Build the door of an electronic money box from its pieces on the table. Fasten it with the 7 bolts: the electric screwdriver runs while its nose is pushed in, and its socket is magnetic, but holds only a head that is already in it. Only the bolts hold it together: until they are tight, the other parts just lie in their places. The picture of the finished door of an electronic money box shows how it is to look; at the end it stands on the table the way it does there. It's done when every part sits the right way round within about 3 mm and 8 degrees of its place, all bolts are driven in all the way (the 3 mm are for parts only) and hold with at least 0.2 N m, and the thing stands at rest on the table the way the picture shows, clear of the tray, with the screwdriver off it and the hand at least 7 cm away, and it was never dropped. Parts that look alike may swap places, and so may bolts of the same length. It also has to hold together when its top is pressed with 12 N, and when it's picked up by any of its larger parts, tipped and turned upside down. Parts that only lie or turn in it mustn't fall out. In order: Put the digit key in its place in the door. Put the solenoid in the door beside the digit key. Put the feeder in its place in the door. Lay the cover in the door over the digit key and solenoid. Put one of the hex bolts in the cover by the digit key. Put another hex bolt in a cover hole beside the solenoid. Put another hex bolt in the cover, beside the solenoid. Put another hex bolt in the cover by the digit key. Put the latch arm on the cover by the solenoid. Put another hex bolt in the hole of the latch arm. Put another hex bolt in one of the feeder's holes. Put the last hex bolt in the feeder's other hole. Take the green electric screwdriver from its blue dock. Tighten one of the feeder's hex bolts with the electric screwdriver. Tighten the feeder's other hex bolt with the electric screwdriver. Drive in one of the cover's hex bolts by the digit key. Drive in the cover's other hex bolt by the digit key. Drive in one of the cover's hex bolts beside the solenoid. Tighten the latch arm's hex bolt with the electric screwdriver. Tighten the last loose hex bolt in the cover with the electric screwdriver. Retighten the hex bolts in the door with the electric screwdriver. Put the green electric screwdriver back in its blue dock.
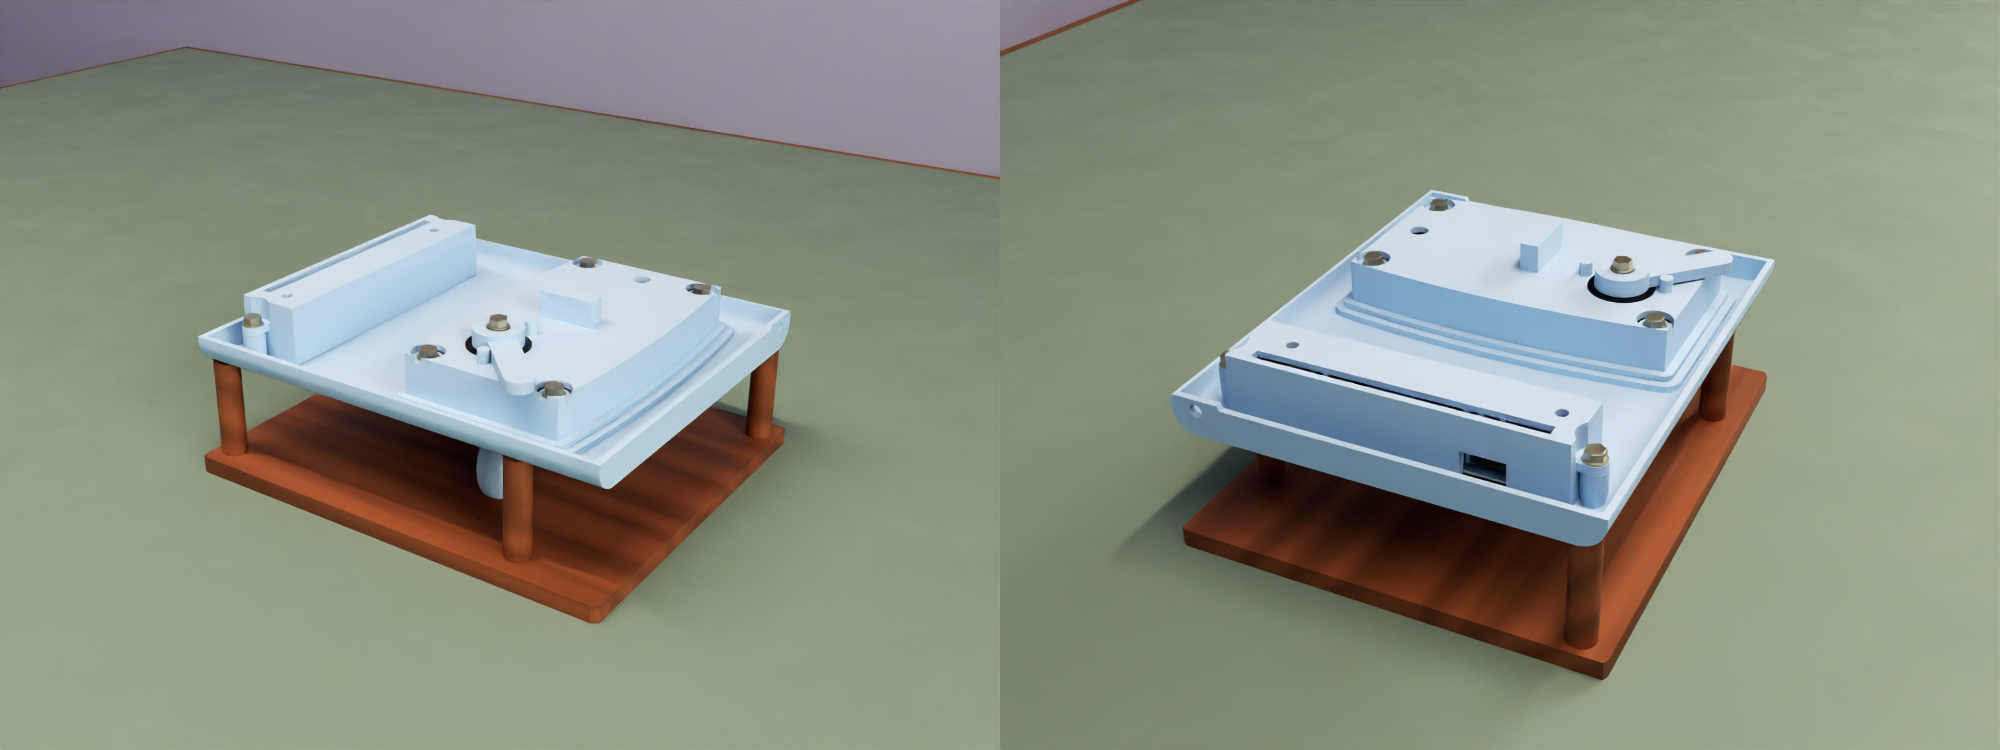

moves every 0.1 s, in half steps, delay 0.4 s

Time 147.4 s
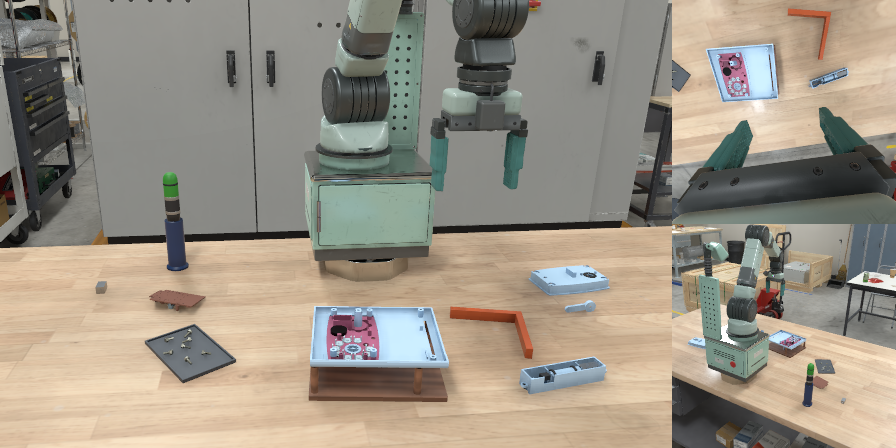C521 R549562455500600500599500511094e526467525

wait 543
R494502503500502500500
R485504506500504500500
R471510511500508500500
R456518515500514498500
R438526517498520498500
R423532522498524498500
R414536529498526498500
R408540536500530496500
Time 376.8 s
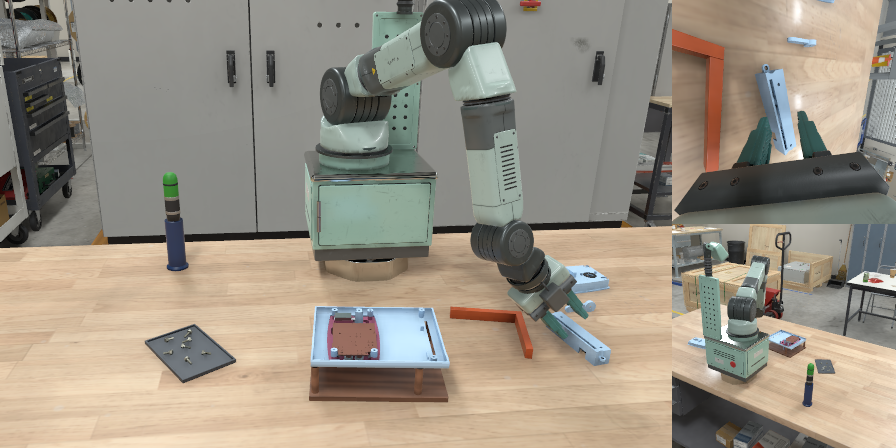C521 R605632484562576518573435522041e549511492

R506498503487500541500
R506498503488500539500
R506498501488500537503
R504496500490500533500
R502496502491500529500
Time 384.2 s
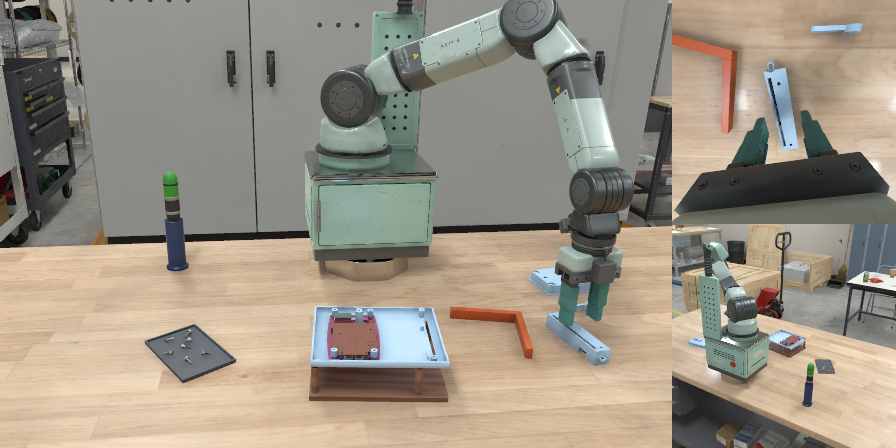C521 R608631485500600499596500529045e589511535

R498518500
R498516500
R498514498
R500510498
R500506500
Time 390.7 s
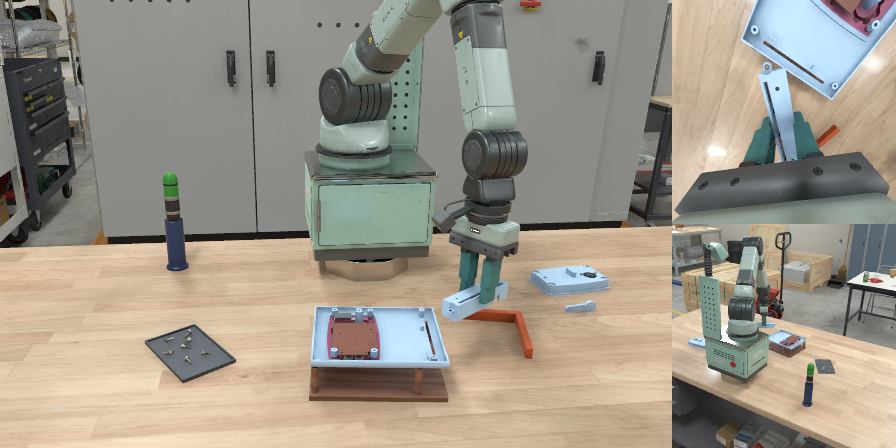C521 R557612470497600498431500572028e546484511

R465510488500460500500
R465512490500460500500
R465510490500460500500
R467508490500462500500
R471506491498466500500
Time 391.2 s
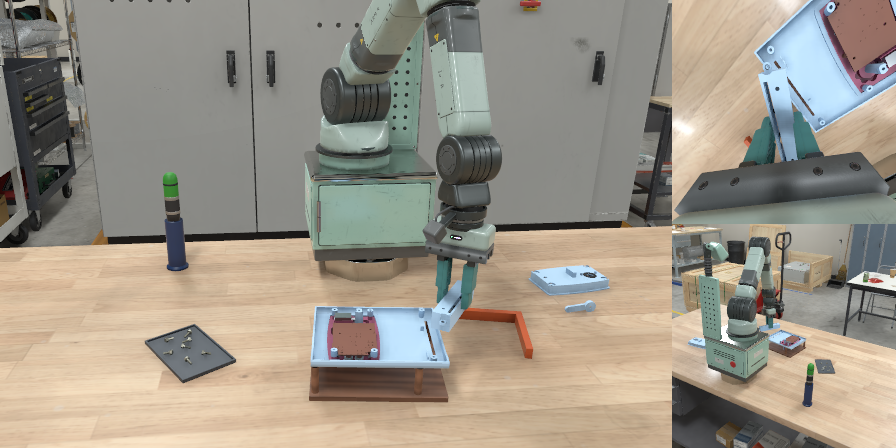C521 R548614467498600496410500543028e537484507

R477504493498472500500
R482502496500478500500
R486502496500484500500
R492502497500490500500
hold
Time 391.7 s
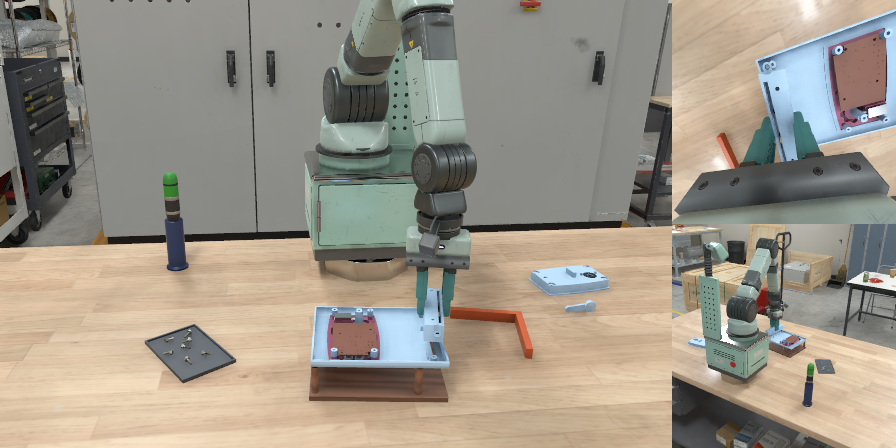C521 R540616465499600495401500511028e528485503

hold
hold
hold
hold
hold
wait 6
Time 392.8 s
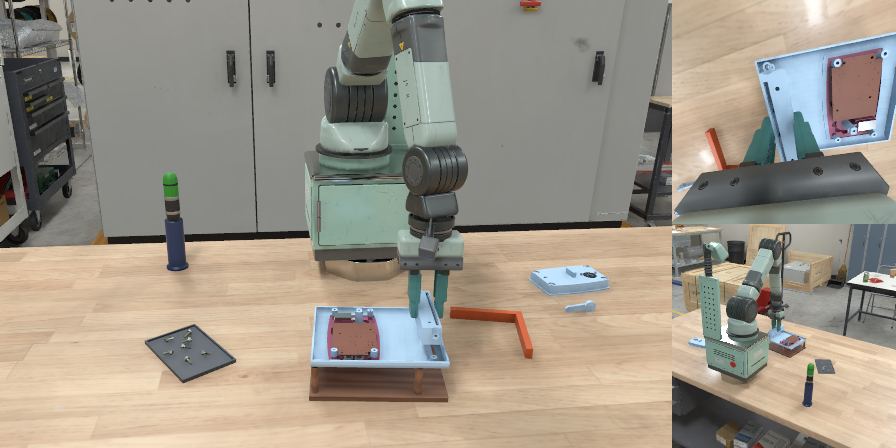C521 R537617464500600495400500501028e524485501

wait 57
R500500500
R500502500
R500504500
R500508500
R500510500498502500500
R500512500
R500512500
R500510500
R500508500
R500504502
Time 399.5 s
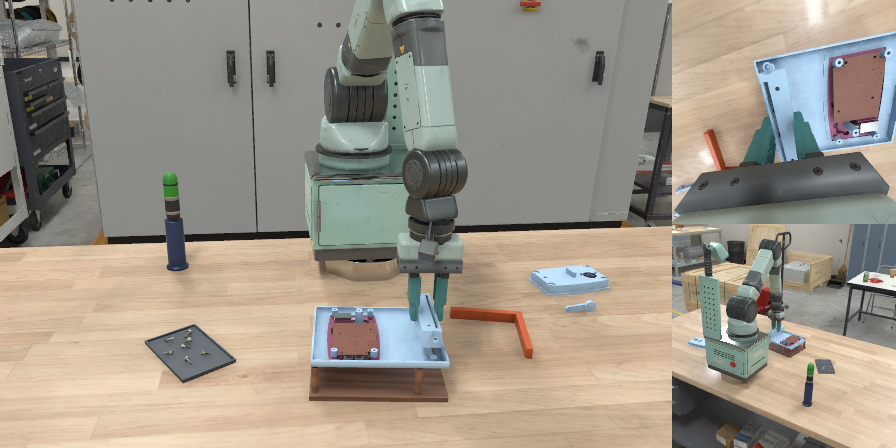C521 R537619464500600494400500501028e525486500

R500504504
R500502502504500500500
R500504500506500501500
R500504498506500501500
R500504500506500501500
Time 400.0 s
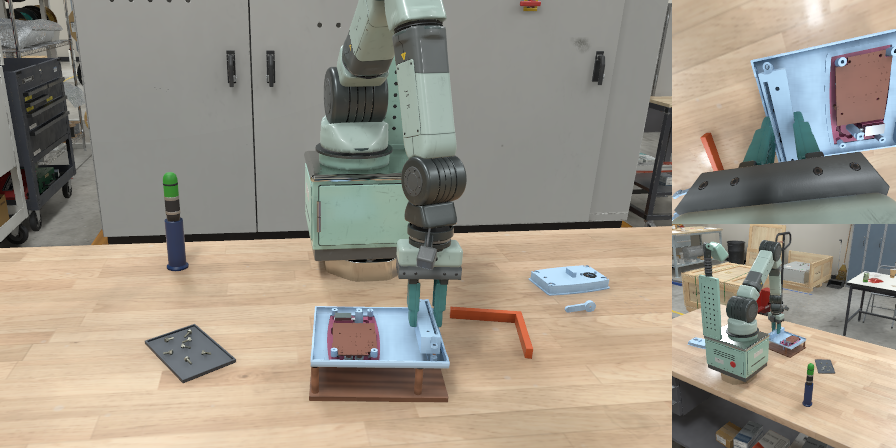C521 R537621464500600494400500502028e526488499

R500506500
R502508500
R502510500
R502510500
R500508502
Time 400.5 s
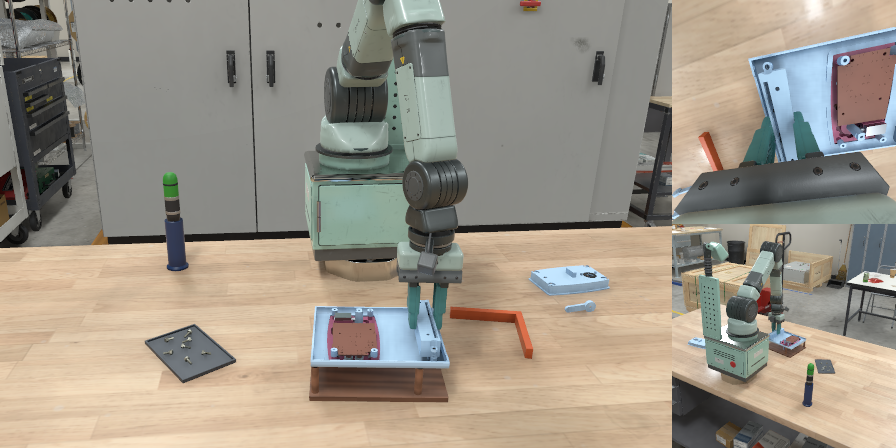C521 R537622465499600498400499501028e525490498

hold
hold
hold
hold
hold
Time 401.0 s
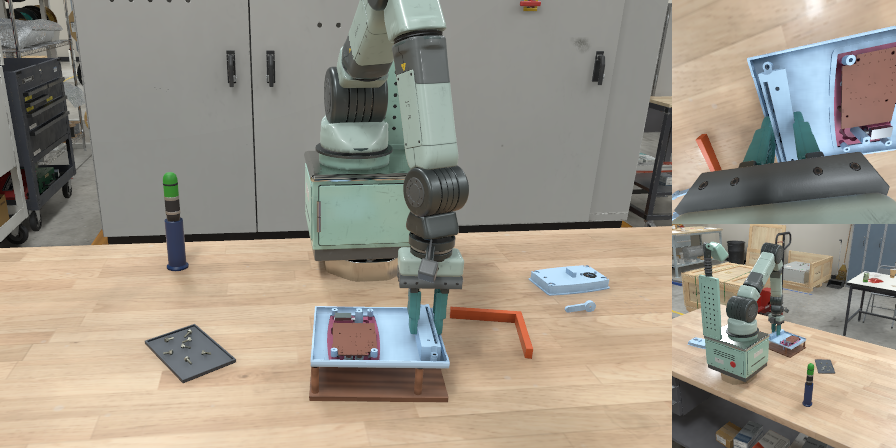C521 R538624465499600499400499501028e525491496

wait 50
R498502502500498500500
R494500501
hold
hold
R498500500
hold
hold
hold
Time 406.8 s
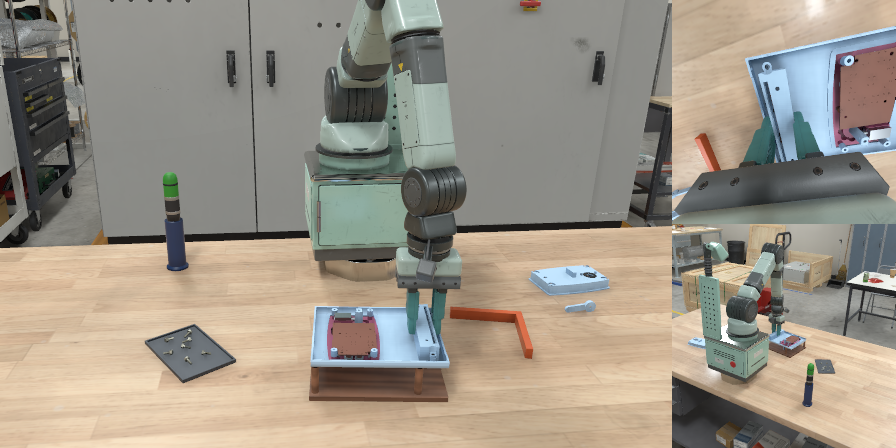C521 R537624465500600499400500501028e524491496

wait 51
R500500500
R502500500
R502500500500500500500
hold
hold
hold
hold
hold
hold
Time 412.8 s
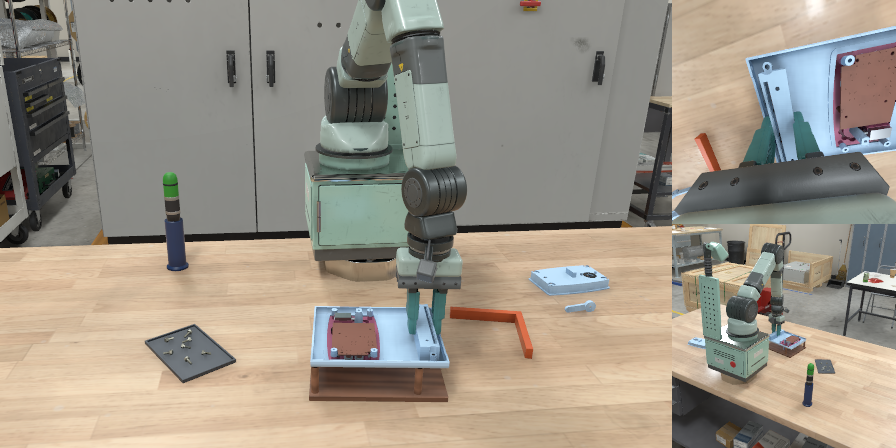C521 R537624465500600499400500501028e524491496

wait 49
R500500500500500500514
R500500500500500500506
hold
hold
hold
R500496500
R500490500
R500480500
R502474500
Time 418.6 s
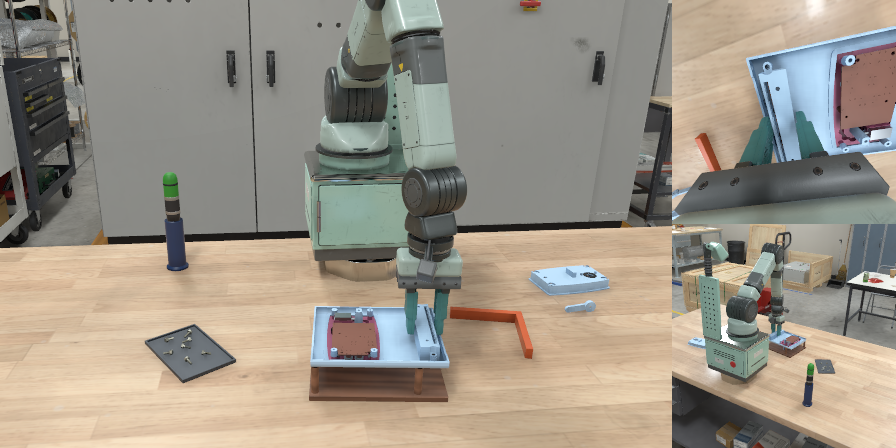C521 R537624465500600499400500501034e524491496

R502476498
R500482498
R500490500
R500496500
hold
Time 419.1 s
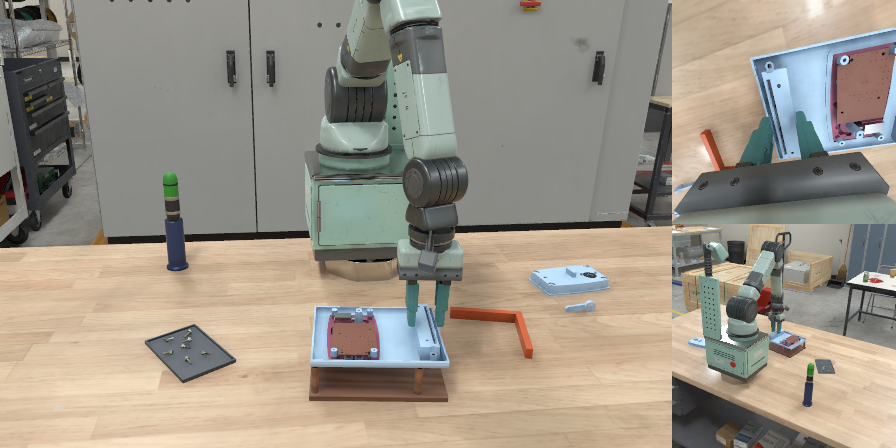C521 R538620465500600499400500501034e523489498

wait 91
R504500502500502500500
R509498509500504500500
R518496518500508500500
R529494529500514500500
R546492541500520500500
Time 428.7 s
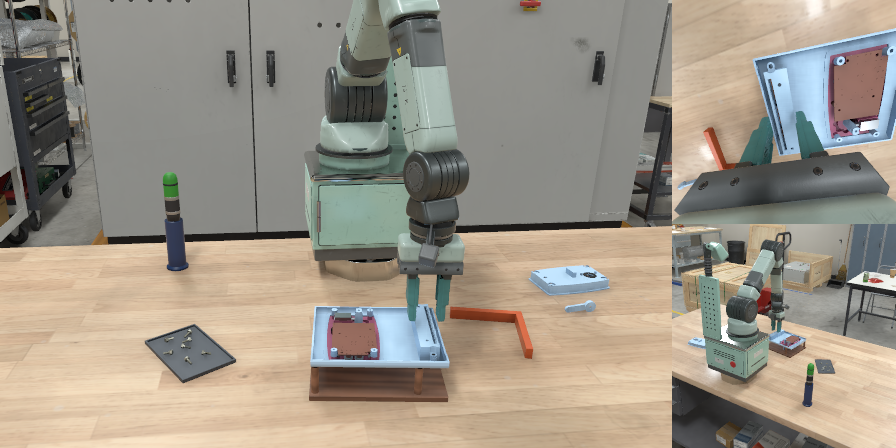C521 R538618465500600499400500501034e523487499

R561488553500524500500
R570484562500528500500
R575484567500532500500
R575486569500534500500
R575490567500534500500
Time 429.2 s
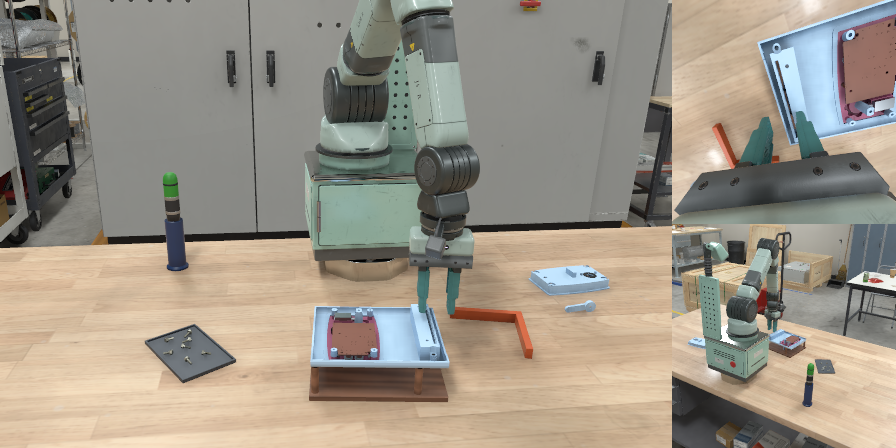C521 R544617470500600499401500511034e529485503

R575494567502532500500e567492554
R577496567502532500500
R579496571500532500504
R581498573500532500500
R581502573500532500500
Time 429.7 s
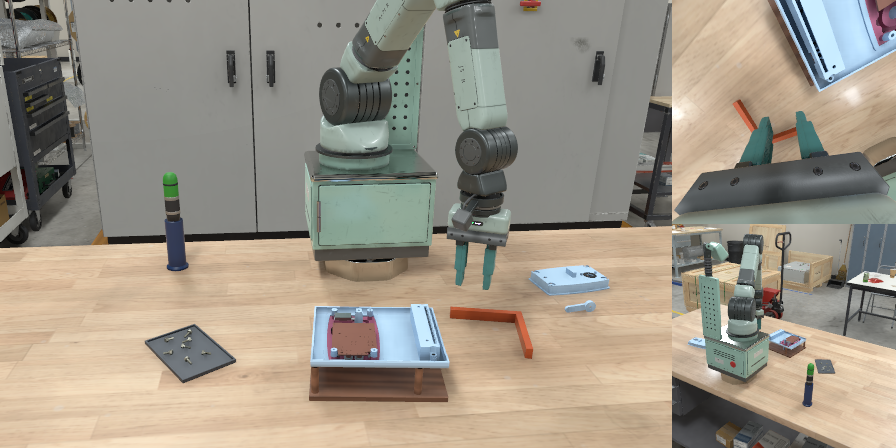C521 R562614487500600499407500538034e544480514

R579506571500534500500
R575510569500532500503
R575512567500532500500
R575516567500532500500
R573520566500532500500
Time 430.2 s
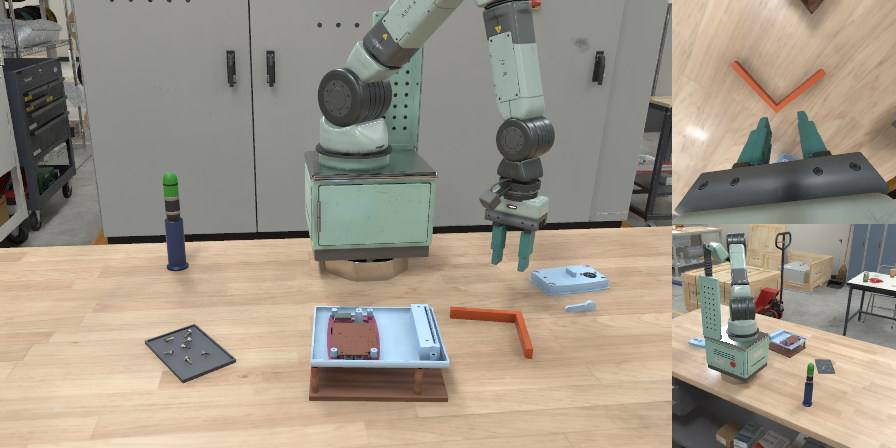C521 R585613507499600499424500565038e564480533

R571524568500530498503
R567530566500530498500
R567536566500530500500e550542562
R568536562500530500500
R560532555500526498500
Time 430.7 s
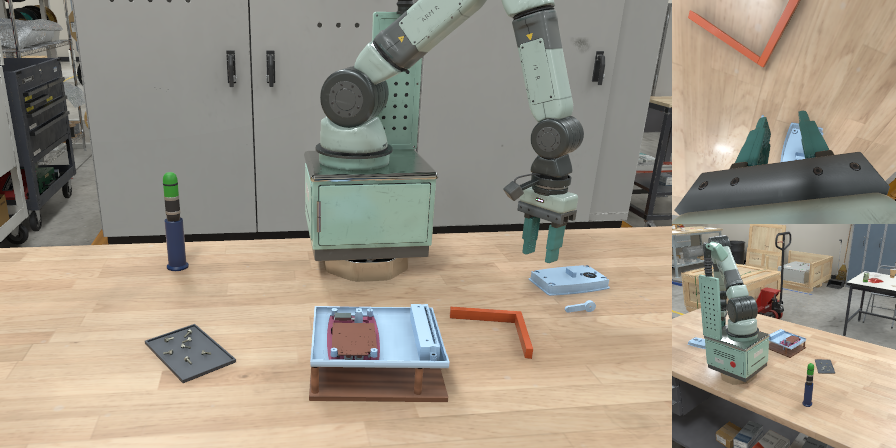C521 R602617522499600500444500583041e575485545

R555528546500522498500
R542522535500518500500
R531516526500512500500
R517508514500506500500
R507504507
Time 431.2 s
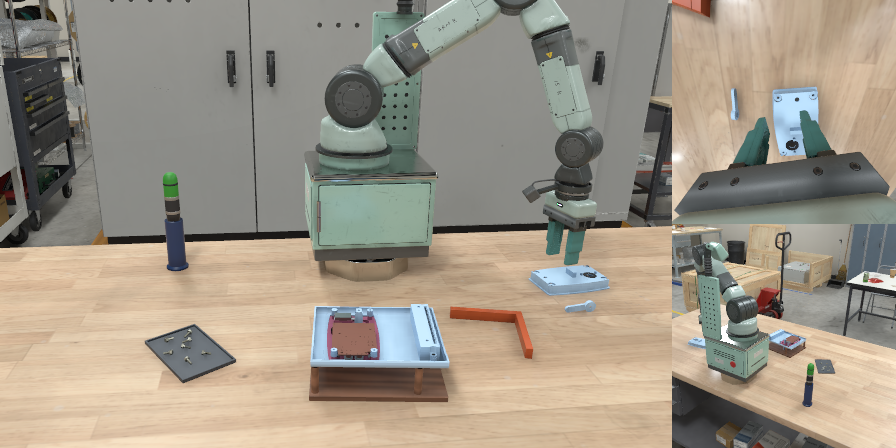C521 R619625538500600500467500594044e587495559

hold
hold
hold
hold
hold
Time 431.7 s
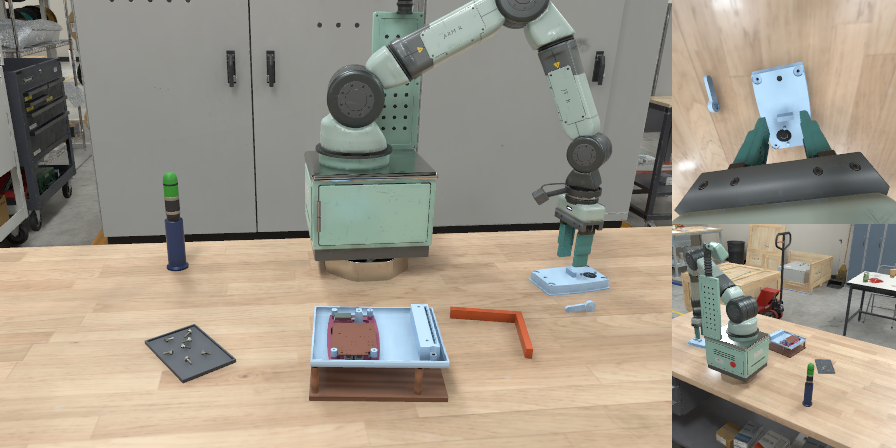C521 R626629544499600500476500597044e590500565

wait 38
R500502500500500500496
R502506500
R504514502500500498491
R504522504
R502524502
R502522502
R500518500
